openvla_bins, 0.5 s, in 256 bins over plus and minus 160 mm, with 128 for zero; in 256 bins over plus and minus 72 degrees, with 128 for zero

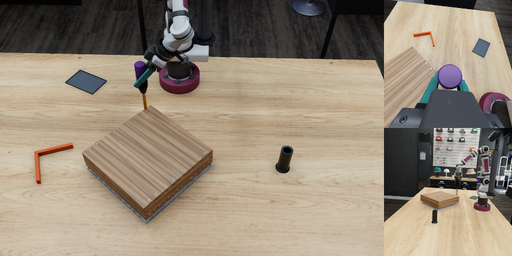R -178 -161 1286, -61 51 61, 5 -74 67, 36. Camera 1080, -1 -67 -74

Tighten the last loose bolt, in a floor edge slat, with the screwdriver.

128 128 129 128 128 128 3
